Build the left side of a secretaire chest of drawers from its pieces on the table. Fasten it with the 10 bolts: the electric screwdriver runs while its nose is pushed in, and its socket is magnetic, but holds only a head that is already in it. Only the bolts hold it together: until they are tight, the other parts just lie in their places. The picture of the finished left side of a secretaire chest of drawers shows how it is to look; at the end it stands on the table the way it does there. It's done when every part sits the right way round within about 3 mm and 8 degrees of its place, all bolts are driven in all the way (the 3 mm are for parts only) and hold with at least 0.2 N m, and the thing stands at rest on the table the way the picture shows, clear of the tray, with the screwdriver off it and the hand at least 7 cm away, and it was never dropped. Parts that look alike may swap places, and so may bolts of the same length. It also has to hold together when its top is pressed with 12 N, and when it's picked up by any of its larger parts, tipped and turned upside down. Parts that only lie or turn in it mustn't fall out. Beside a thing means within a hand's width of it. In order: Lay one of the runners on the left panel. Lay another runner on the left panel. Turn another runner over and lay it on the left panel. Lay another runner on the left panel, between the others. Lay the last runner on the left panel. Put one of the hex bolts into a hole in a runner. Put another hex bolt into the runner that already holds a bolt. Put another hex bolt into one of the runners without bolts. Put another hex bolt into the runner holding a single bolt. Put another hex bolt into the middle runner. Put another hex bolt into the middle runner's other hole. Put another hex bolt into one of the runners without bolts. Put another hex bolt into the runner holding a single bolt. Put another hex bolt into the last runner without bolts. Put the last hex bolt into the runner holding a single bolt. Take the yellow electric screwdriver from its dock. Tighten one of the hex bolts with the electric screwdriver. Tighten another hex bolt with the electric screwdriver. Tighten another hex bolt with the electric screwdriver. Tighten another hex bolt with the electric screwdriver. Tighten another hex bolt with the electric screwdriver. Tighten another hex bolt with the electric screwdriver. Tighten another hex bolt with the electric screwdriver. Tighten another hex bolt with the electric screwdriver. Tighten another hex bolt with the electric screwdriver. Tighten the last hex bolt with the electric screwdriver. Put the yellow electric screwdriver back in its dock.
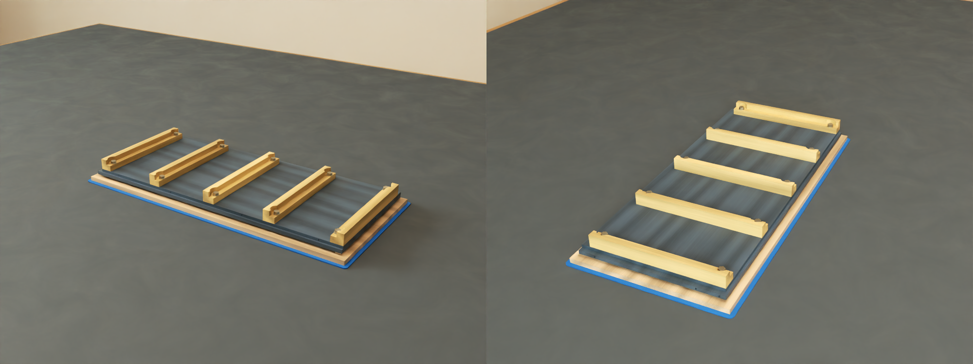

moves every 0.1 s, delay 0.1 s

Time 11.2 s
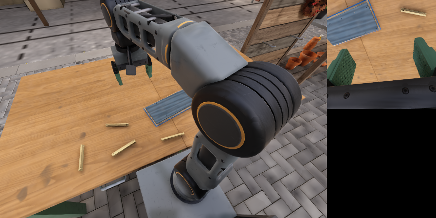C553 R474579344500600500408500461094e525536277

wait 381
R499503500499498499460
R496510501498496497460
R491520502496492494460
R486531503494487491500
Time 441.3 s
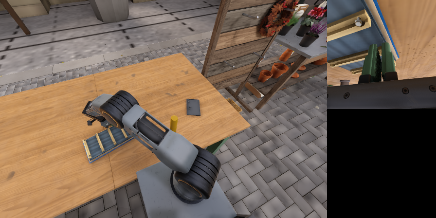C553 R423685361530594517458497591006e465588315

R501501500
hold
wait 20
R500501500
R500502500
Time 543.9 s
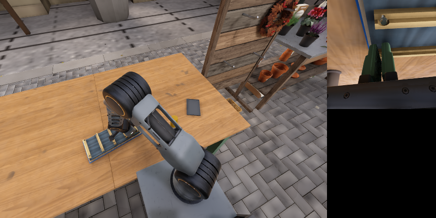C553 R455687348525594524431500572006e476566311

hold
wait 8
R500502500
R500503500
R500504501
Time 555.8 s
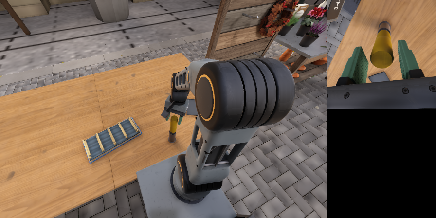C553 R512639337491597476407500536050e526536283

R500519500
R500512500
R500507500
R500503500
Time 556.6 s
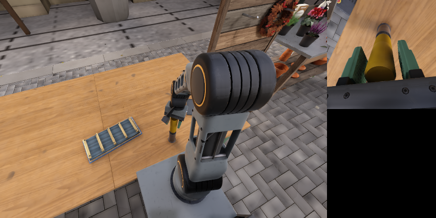C553 R512646337490596476407500536050e525537291

hold
R500500500500500500460
R500500500500500500490
R500500500500500500490
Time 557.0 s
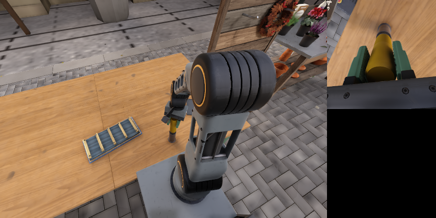C553 R512646337491596475407500536036e525537291

R500500500500500500490
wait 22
R500496500
R500486500
R501472500
R502456501
R501447501
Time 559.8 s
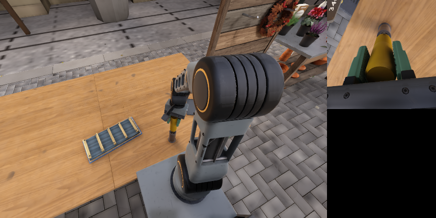C553 R512641337491596475407500536036e526537286

R498445502
R493454506
R482473517
R472493527
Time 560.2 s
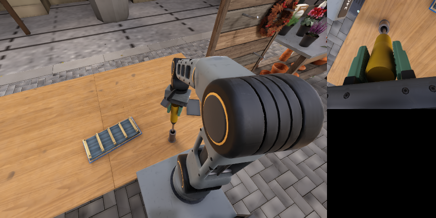C553 R511619338491597475407500536036e527536274

R464504533
R460508535
R457511532
R454512530
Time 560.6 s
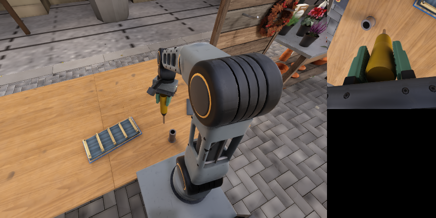C553 R497619350491596475407501536036e523537288

R452511528
R450510526
R449508523
R448507520
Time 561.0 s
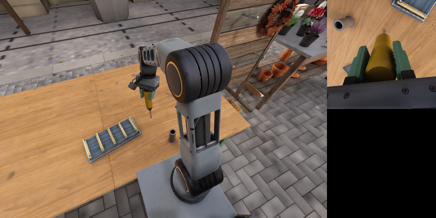C553 R477624362491596475407501536036e514542304

R448507517
R448508514500500501500
R449508510
R454509507
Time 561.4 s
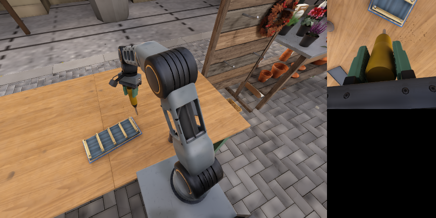C553 R455627370491596475407501536036e502551314

R470511504
R486514502
R496515501
R499516500
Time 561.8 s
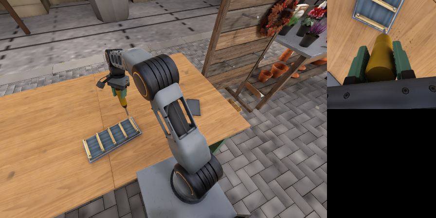C553 R442633371491596475407500536036e494558319

R500513500
R501509500
hold
hold
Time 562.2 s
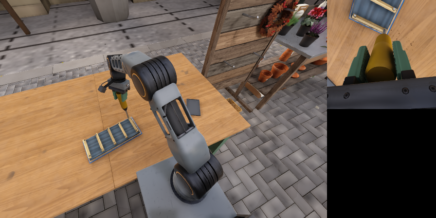C553 R441639371490596475407500536036e493560320

R500498500
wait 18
R500499500
R500501500
R500502500
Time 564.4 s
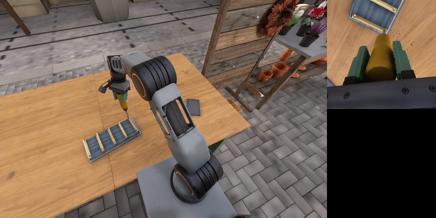C553 R441639371491596475407500536036e493560321

R500502500
R500502500
R500502500
R500502500
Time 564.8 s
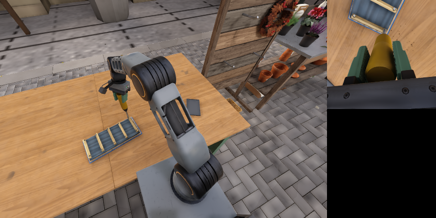C553 R441641371491596475407500536036e493560321

R500502500
R500503500
R500504500
R500504500
R500504500
